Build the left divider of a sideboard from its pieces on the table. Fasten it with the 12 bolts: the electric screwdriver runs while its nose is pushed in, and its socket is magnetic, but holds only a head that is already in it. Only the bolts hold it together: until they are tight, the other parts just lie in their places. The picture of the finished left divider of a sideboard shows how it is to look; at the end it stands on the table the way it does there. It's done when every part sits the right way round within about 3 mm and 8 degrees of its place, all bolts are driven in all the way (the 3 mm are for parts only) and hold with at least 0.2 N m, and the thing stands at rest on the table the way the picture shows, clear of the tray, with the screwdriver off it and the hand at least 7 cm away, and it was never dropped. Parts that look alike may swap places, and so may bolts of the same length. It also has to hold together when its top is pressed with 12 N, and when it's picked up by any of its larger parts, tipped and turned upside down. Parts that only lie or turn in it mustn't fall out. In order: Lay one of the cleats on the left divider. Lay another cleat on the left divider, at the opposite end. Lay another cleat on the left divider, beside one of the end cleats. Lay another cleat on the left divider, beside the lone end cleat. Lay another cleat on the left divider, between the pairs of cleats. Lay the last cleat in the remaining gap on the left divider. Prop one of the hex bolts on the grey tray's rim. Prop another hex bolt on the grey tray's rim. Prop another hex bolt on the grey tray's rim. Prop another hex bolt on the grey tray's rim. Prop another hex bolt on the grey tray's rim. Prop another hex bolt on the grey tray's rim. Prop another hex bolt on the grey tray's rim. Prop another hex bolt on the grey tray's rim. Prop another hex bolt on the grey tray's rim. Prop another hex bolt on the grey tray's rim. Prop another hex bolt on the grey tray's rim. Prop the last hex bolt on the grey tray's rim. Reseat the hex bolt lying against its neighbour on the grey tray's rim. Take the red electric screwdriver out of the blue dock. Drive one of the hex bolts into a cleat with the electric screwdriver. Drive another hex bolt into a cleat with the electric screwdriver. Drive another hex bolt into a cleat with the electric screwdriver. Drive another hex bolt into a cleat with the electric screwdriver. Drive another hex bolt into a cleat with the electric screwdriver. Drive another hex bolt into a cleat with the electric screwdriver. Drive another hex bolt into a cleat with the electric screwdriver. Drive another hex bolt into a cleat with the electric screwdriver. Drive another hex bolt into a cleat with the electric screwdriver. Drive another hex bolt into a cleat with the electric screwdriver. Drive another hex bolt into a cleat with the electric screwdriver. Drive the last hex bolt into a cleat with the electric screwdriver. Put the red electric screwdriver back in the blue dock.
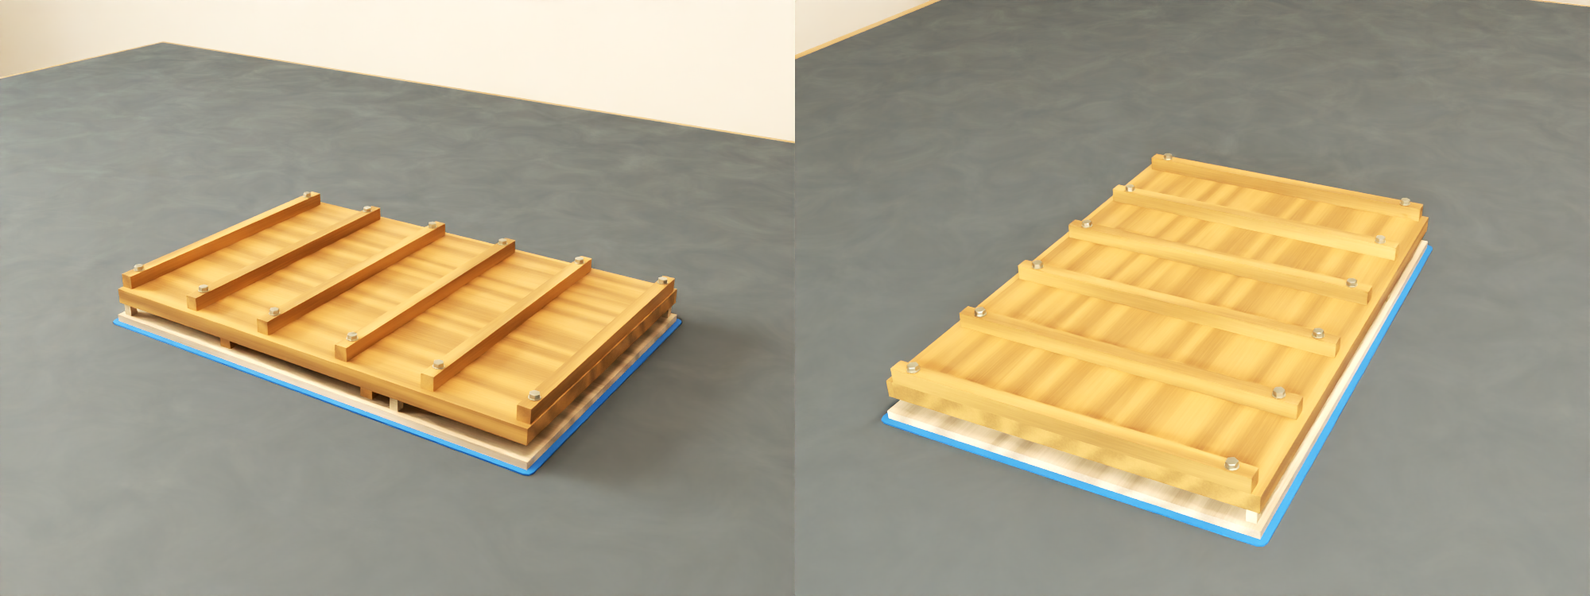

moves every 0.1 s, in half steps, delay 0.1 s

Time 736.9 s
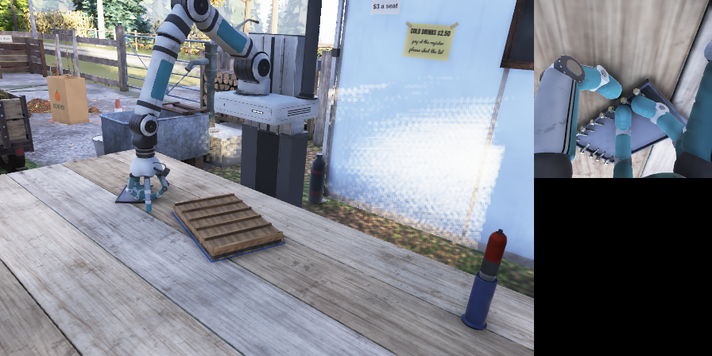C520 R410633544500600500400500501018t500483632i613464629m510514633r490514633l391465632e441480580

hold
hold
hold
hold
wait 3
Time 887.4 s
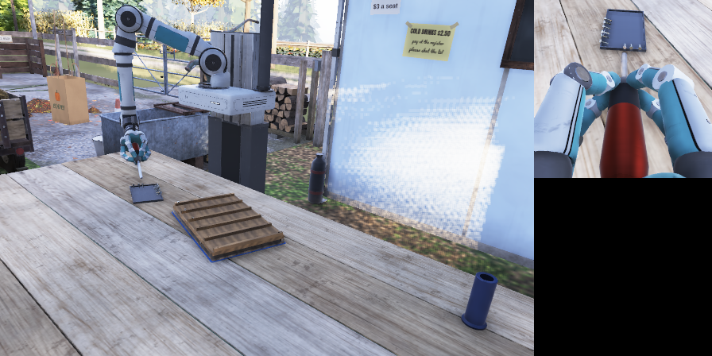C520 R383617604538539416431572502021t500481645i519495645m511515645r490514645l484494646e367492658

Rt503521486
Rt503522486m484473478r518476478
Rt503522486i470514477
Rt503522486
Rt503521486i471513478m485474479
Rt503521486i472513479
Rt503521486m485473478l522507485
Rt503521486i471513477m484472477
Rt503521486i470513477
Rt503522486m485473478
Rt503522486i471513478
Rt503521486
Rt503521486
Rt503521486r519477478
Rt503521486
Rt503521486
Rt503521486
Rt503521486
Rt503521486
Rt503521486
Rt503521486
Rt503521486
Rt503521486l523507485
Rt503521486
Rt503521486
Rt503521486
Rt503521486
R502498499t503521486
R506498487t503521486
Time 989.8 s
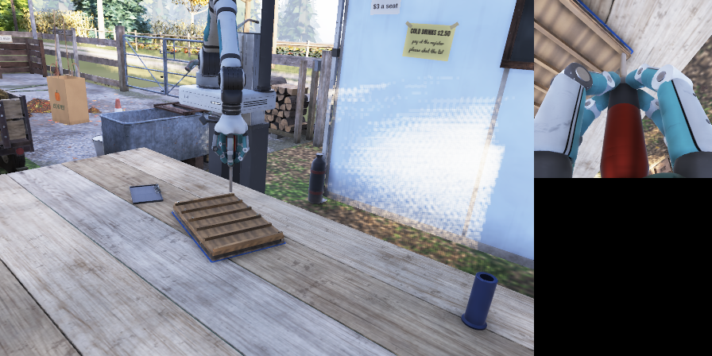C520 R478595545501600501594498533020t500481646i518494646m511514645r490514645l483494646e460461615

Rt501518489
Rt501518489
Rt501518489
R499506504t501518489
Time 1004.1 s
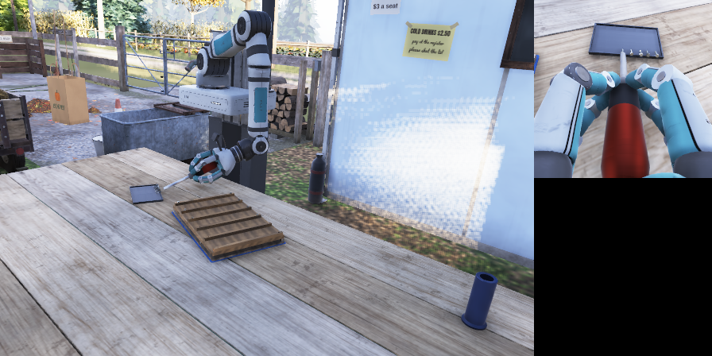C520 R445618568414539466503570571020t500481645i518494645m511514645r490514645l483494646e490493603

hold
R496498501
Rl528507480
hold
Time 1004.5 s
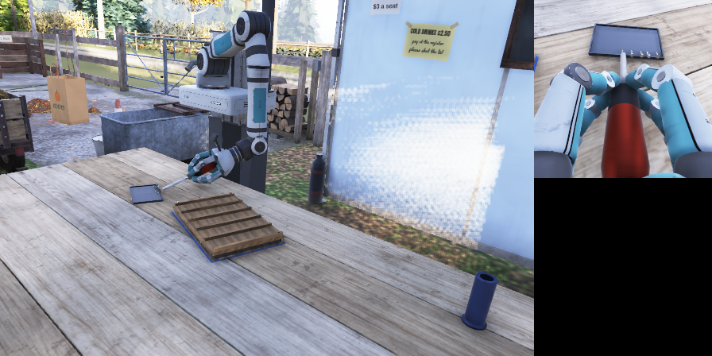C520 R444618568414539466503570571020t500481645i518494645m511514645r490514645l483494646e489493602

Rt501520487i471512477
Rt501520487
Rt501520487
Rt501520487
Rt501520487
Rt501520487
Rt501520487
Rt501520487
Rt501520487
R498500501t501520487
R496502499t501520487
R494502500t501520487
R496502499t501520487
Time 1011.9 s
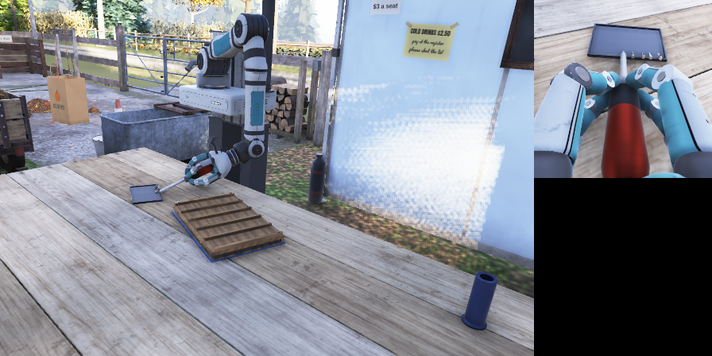C520 R441620566414538466503570571020t500481645i518494645m511514645r490514645l483494646e488496600

Rt501520488
R494502500t501520488
Rt501519488
R496500499t501519488
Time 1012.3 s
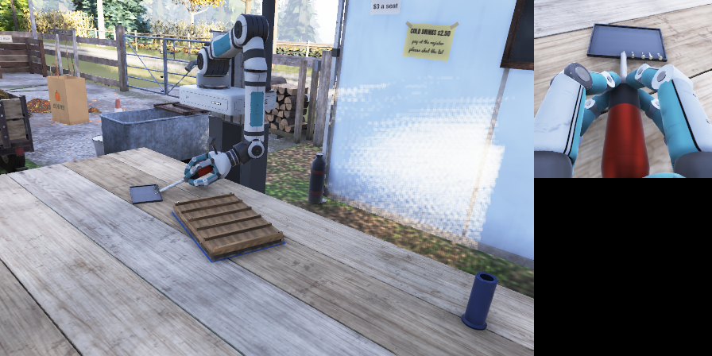C520 R441621566414538466503570571020t500481645i518494645m511514645r490514645l483494646e488496600

R499498503t501519488
R501494504t501519488
R502488506t501519488
R504480505t501519488
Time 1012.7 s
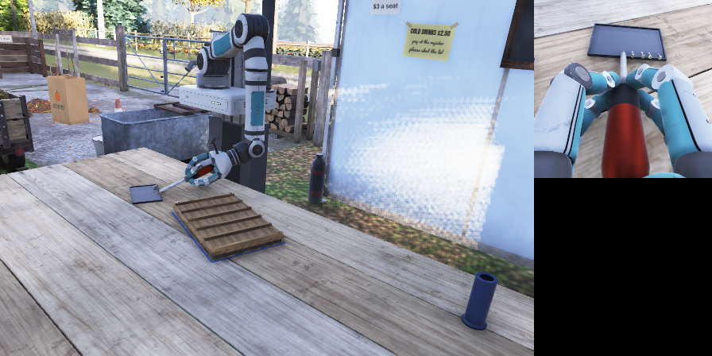C520 R442620566414538466503570571020t500481645i518494645m511514645r490514645l483494646e488495600

R508474504t501519488
R506472504t501519488
R504472505t501519488
R502476506t501519488
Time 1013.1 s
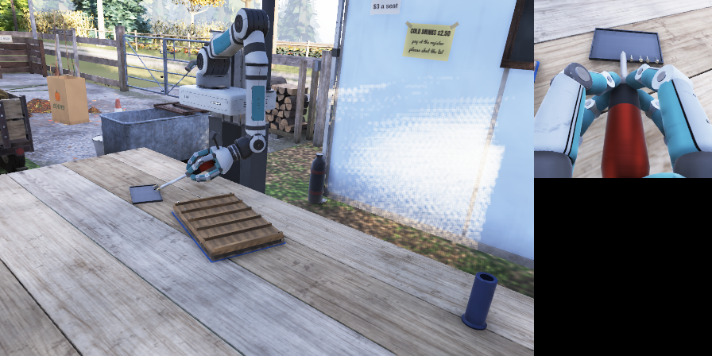C520 R443616567414539466503570571020t500481645i518494645m510514645r490514645l483494646e488491602

R501486504t501519488
Rt501519488
Rt501519488
Rt501519488
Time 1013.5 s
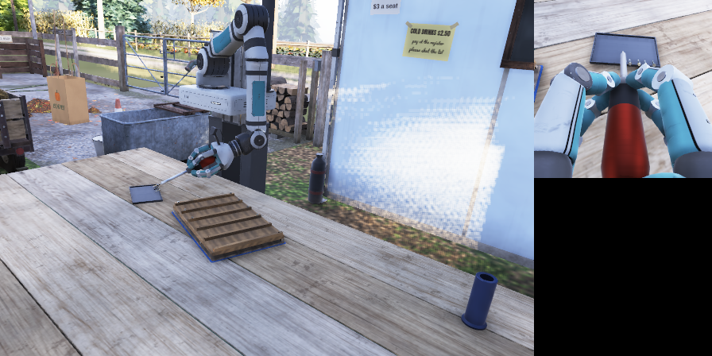C520 R443613567415539466503570571020t500481645i518494645m510514645r490514645l483494646e488488604

R499498503t501519488
Rt501519488
Rt501519488
Rt501519488
Rt501519488
Rt501519488
Rt501519488
Rt501519488
Rt501519488
Rt501519488m488479485r518477479
Rt501519488
Rt501519488
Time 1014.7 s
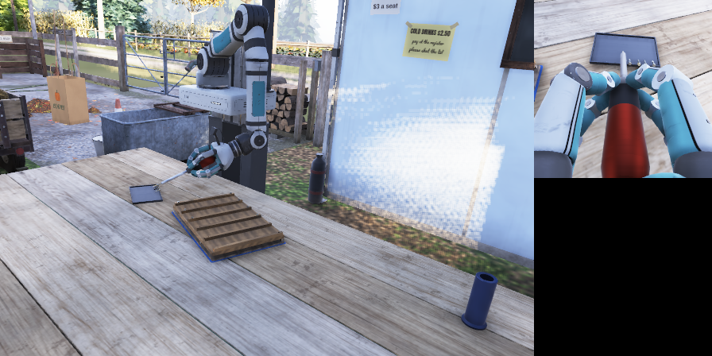C520 R443613568414539466503570571020t500481645i518494645m511514645r490514645l483494646e488488604

R494480500499506496500t501519488
R484450495499516492500t501519488
R460438488502530487500t501519488
R429446484506546479500t501519488
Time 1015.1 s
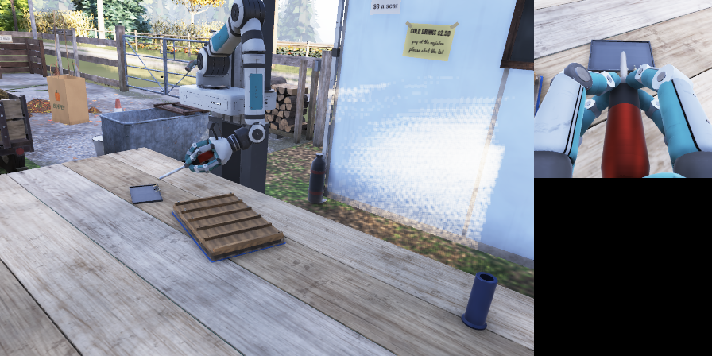C520 R441606567414542473512570571020t500481645i518494645m511514645r490514645l483494646e484483605

R405456482506554475500t501519488
R395462483504556473500t501519488
R395464489501552472500t501519488
R397462495499548471500t501519488
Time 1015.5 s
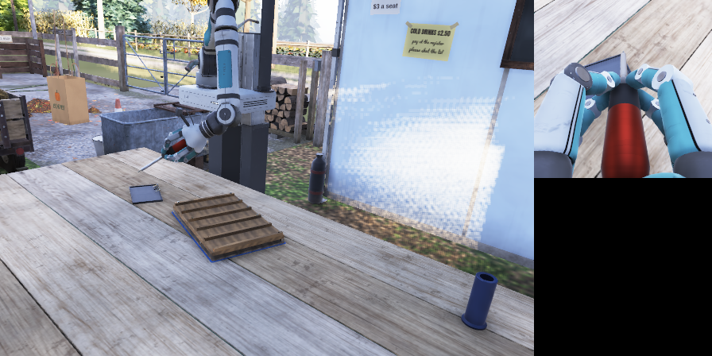C520 R420598564420559509552561560020t500481645i518494645m511514645r490514645l483494646e463472605

R398460503495544472500t501519488
R397464508493542473500t501519488
R396466512491540473500t501519488l527507482
R396466517489536474500t501519488
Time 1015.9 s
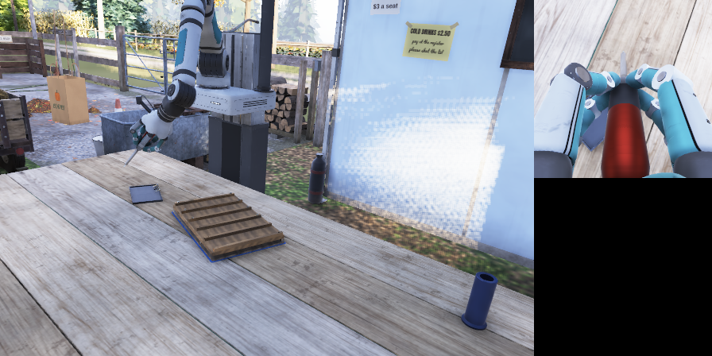C520 R401592564439574528578550539020t500481645i518494645m511514645r490514645l483494646e443465609

R398468524487534475500t501519488
R401472532486534477500t501519488
R402474535483532481500t501519488
R402474540481528481500t501519488
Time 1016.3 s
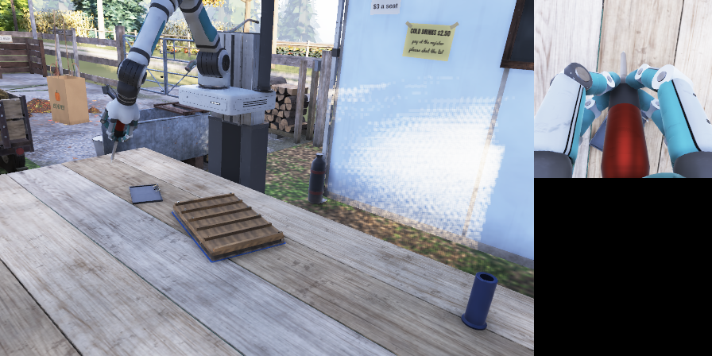C520 R376586570466588534594533508020t500481645i518494645m511514645r490514645l483494646e427461617

R402474546480528479500t501519488
R403478550479526482500t501519488
R402480553476524485500t501519488
R404480554475524488500t501519488
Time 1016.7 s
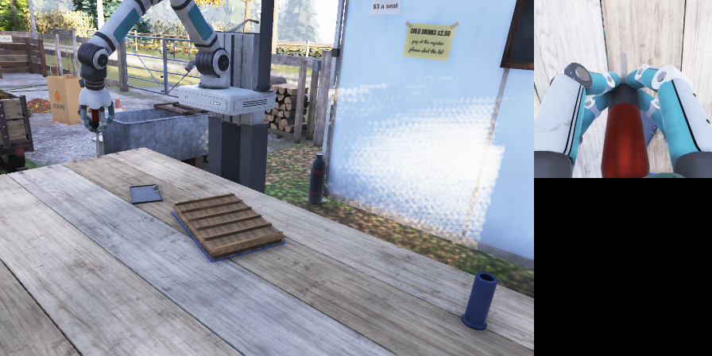C520 R355581579486596525597518484020t500481645i518494645m511514645r490514645l483494646e414459627

R408484559475524488500t501519488
R413486559475522489500t501519488
R424488556477518493500t501519488
R440488548480514496500t501519488
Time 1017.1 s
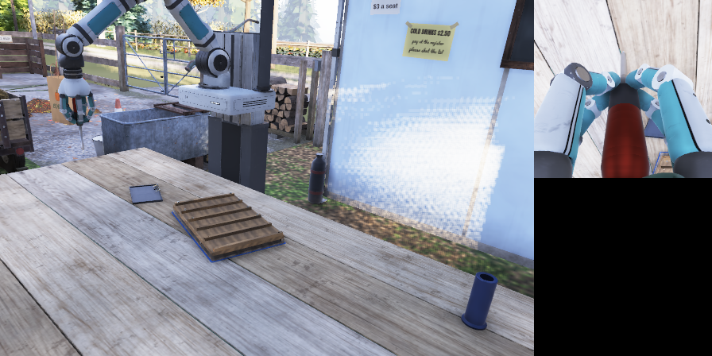C520 R335579591498600507593504465020t500481645i518494645m511514645r490514645l483494646e404458637

R460490533487510498500t501519488
R484494514t501519488
Rt501519488
Rt501519488
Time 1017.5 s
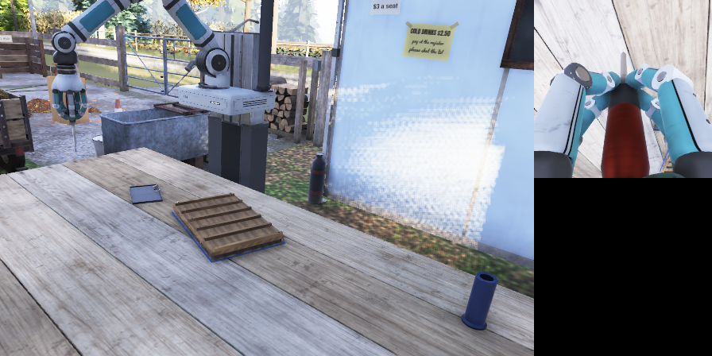C520 R328578596500600499591500459020t500481645i518494645m511514645r490514645l483494646e400459642

Rt501519488l526507482
Rt501519488
Rt501519488 B500501500
Rt501519488 B500505500
Rt501519488 B500511500
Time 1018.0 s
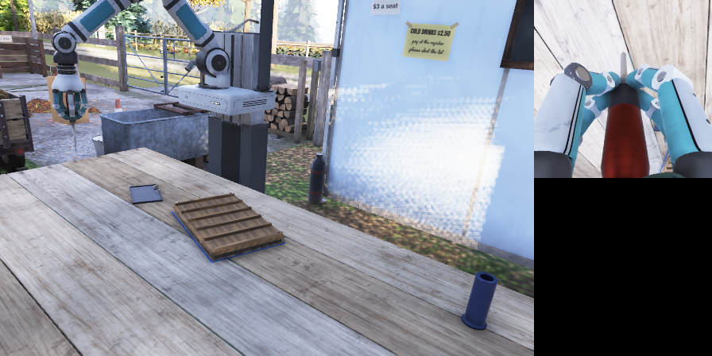C520 R328578596499600499591500459020t500481645i518494645m511514645r490514645l483494646e401458642

Rt501519488 B500517500
R504496501500500500500t501519488 B500524500
Rt501519488 B500530501
Rt501519488 B499536501
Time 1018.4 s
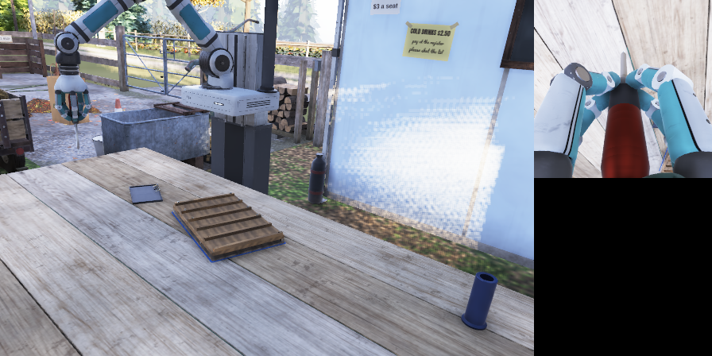C520 R332578593500600499591500459020t500481645i518494645m511514645r490514645l483494646e406458637

Rt501519488 B499541500
Rt501519488 B500546500
Rt501519488 B500551501
Rt501519488 B500555501
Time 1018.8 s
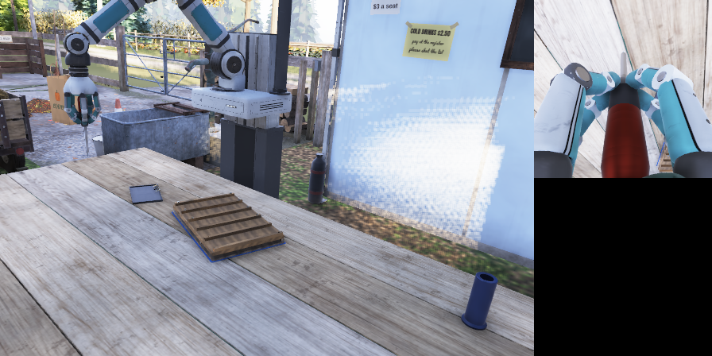C520 R347578580500600499591500459020t500481645i518494645m511514645r490514645l483494646e420458626

Rt501519488 B500559500
Rt501519488m487480484 B499563500
Rt501519488 B499566501
Rt501519488 B500568501
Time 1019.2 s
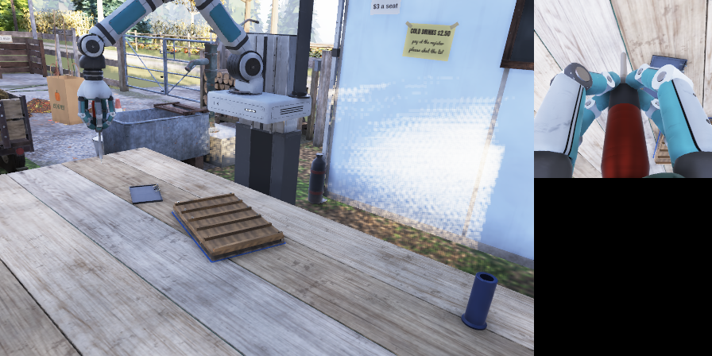C520 R367578563500600499591500460020t500481645i518494645m511514645r490514645l483494646e439458610

Rt501519488 B500570501
Rt501519488 B499571501
Rt501519488 B499572501
Rt501519488 B500572500
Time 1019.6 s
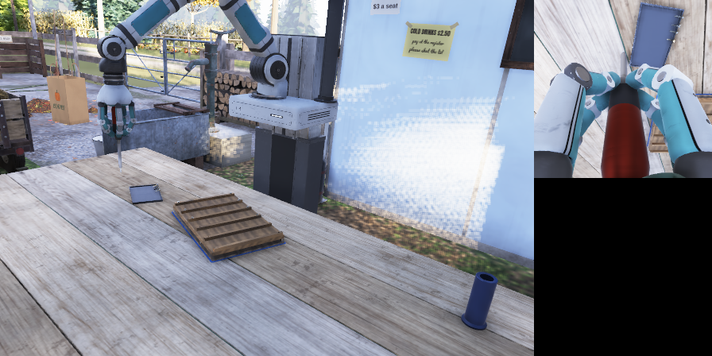C520 R388578546500600499592500460020t500481645i518494645m511514645r490514645l483494646e463458590

Rt501519488 B500572500
R500498500t501519488 B499570501
Rt501519488 B499568501
Rt501519488 B500566501
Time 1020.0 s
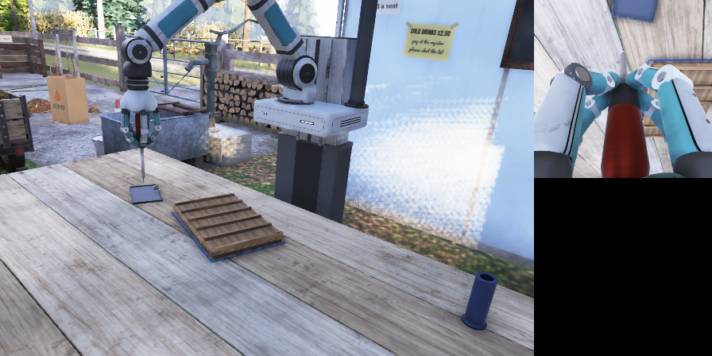C520 R416578523500600499592500460020t500481645i518494645m511514645r490514645l483494646e487459569

Rt501519488 B500564501
Rt501519488 B499561500
Rt501519488m487479484r518476478 B499557500
Rt501519488 B500552501
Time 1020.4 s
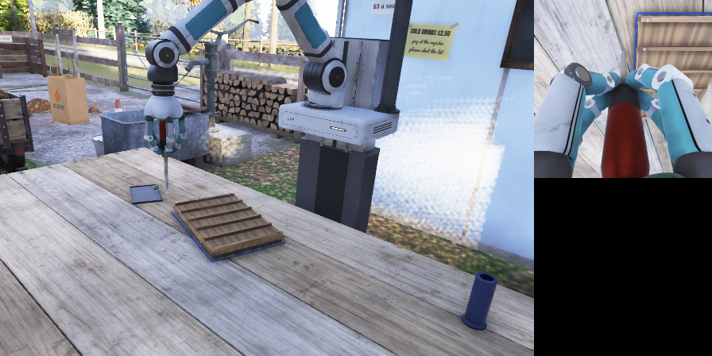C520 R435578506500600499592500460020t500481645i518494645m511514645r490514645l483494646e509459551

Rt501519488 B500547501
Rt501519488l526508482 B500543500
Rt501519488 B500537500
Rt501519488 B500531500
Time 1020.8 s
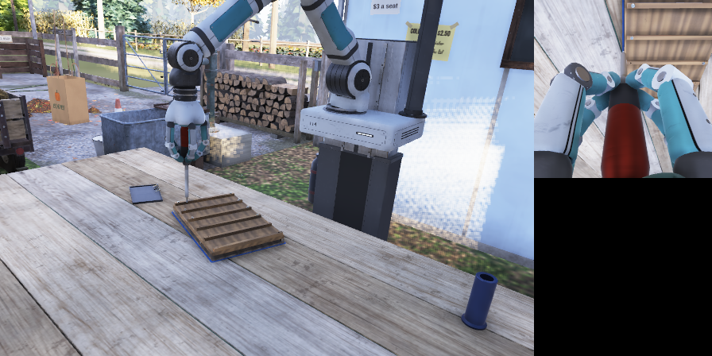C520 R452578492500600499592500460020t500481645i518494645m511514645r490514645l483494646e526459538

Rt501519488 B500525500
Rt501519488 B500520500
Rt501519488 B500513501
Rt501519488 B500506500
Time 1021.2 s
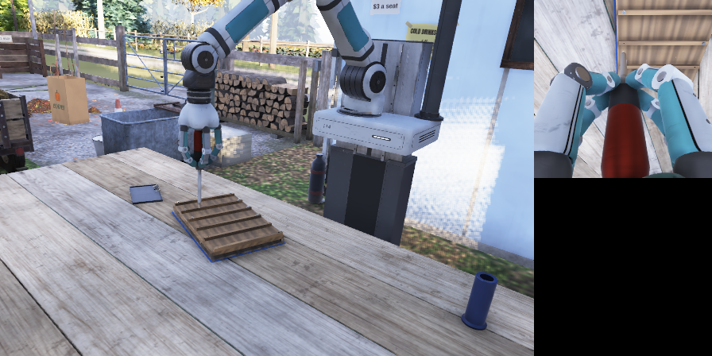C520 R463578483500600499592500460020t500481645i518494645m511514645r490514645l483494646e535459530

Rt501519488
Rt501519488
Rt501519488
Rt501519488
